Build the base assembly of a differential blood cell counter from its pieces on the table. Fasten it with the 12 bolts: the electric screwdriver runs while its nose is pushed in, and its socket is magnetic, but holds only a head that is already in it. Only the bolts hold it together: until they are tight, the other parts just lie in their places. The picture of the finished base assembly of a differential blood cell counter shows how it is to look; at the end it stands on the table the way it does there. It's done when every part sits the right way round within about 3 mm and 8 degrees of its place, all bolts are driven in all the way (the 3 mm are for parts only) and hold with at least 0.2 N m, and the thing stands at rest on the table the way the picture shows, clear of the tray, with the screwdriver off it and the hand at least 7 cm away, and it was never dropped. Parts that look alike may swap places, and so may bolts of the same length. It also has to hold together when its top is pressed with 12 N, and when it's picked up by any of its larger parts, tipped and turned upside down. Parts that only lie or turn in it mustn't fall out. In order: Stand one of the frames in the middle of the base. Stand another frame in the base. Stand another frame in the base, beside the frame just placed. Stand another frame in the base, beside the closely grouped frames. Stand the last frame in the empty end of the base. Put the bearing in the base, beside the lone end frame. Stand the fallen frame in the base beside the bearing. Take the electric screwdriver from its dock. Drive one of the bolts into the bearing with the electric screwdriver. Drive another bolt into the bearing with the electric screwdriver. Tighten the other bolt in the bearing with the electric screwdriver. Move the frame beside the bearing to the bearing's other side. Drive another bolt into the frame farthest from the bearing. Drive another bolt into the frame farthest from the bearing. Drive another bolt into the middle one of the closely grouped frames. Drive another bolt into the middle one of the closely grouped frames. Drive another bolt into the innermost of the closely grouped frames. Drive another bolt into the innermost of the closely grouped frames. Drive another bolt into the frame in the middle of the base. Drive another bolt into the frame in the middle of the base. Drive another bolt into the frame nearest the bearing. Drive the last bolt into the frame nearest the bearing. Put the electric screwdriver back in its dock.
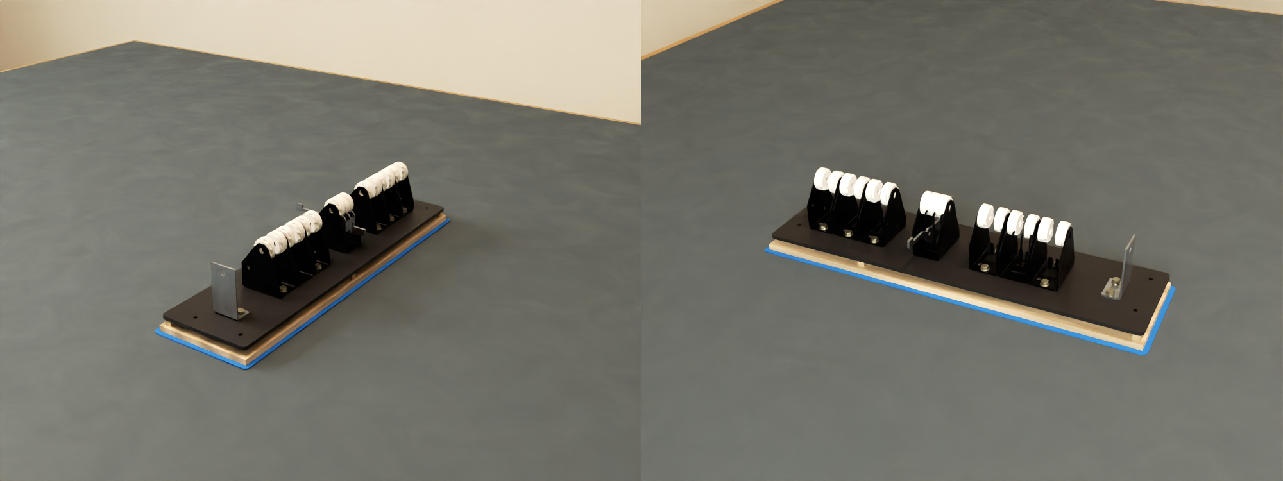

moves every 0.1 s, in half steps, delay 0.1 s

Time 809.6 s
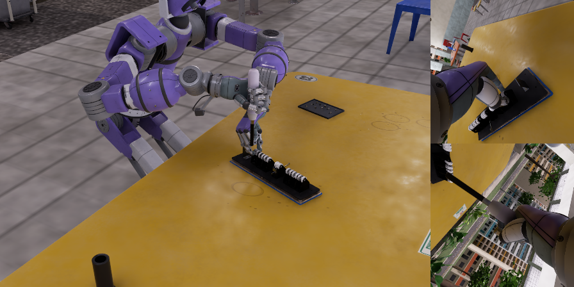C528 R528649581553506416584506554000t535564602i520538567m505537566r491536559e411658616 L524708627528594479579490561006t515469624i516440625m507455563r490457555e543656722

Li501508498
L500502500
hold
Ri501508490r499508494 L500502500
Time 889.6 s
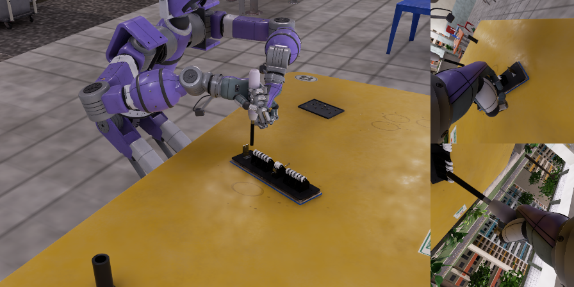C528 R528649580553506416584506554000t535565602i520541565m505540564r490538559e411658616 L541699650525596489569490572001t517465607i519441608m506457575r490460566e557651746

R501500502r499503497 L565520576505488509500e520510573
L567520577505486509500
L566516575505486509500
L565518576505488509500
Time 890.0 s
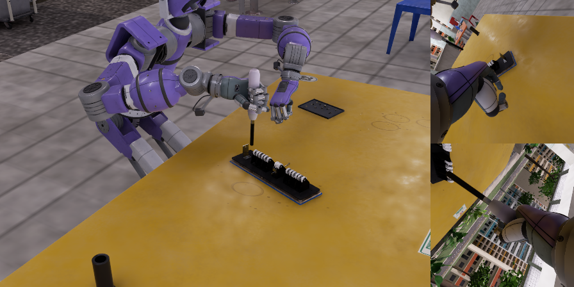C528 R528649581553506416584506554000t535565602i520541565m505540564r490538559e411658616 L556703668519598494562493578001t517465607i519441608m506457575r490460566e561654761

L565518576505488509500e505510563
L566518575505488509500
L566518575503488510500
L565518576502488508500
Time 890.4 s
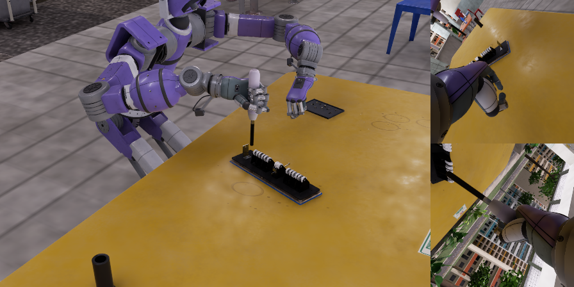C528 R528649581553506416584506554000t535565602i520541565m505540564r490538559e411658616 L568706682514599497556494582001t517465607i519441608m506457575r490460566e561657774

Rr500503496 L565518577502488508500e496504553
L565518576502488508500
L566518575502488508500
L565518576502488508500
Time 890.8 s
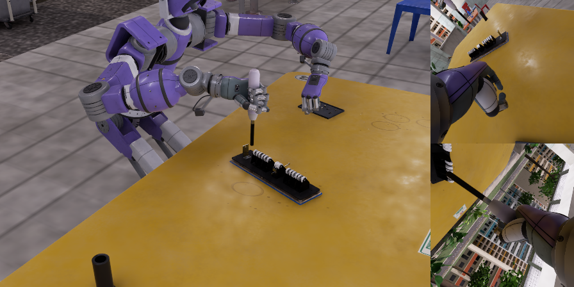C528 R528649581553506416584506554000t535565602i520540565m505540564r490537558e411658616 L581710698508600499549496587001t517465607i519441608m506457575r490460566e560658784

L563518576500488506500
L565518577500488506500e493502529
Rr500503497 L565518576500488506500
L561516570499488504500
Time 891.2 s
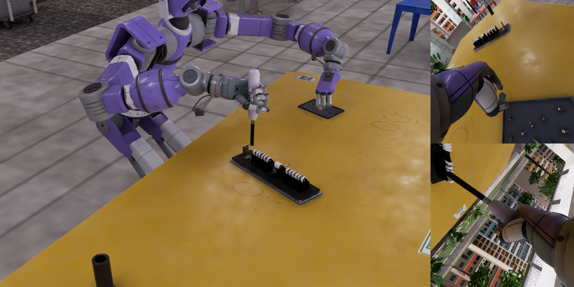C528 R528649581554506416584506554000t535565602i520540564m505540564r490537558e411658616 L594714713503600500542499591001t517465607i519441608m506457575r490460566e559660790

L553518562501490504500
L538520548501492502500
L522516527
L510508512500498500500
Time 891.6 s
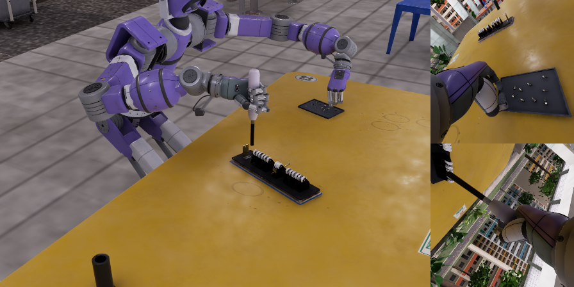C528 R528649581553506416584506554000t535565602i520540565m505540564r490537558e411658616 L604718725500600499535501594001t517465607i519441608m506457575r490460566e558662791

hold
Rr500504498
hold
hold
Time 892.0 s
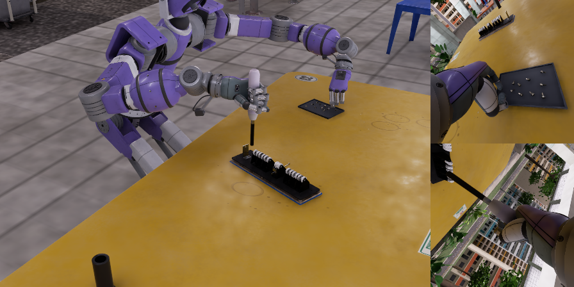C528 R528649581553506416584506554000t535565602i520541565m505540564r490538559e411658616 L605718725500600499535501594001t517465607i519441608m506457575r490460566e558662791

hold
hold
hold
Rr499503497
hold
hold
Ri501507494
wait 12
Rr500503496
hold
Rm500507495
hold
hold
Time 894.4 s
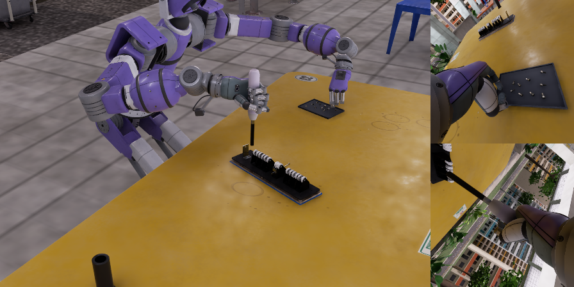C528 R528649581553506416584506554000t535565602i521541565m506540564r490538558e411658616 L605718725500600499535500594001t517465607i519441608m506457575r490460566e558662791

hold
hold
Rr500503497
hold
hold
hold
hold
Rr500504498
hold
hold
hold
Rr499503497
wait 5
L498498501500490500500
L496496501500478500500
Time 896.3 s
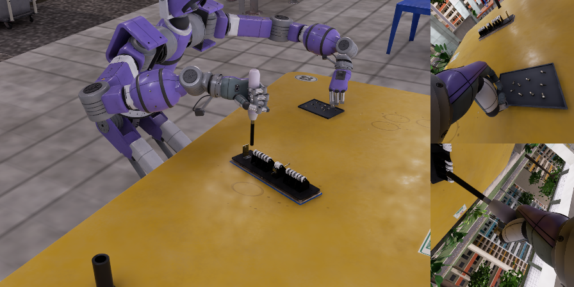C528 R528649581553506416584506554000t535565602i521541565m506540564r490538559e411658616 L605718725500600499534500594001t517465607i519441608m506457575r490460566e558662792

L493496504500460500500e487488549
Ri500507494 L491498505500446500500
L489500505500434500500
L487502506500428500500
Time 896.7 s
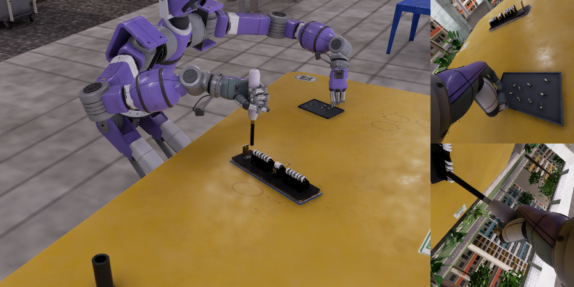C528 R528649581553506416584506554000t535565602i520541565m506540564r490538559e411658616 L603718726500600500497500600001t517465607i519441608m506457575r490460566e555659803

L487500506500426500500
L487500506498426501500
L488500503498430501500
L488500503498434501500e492488515
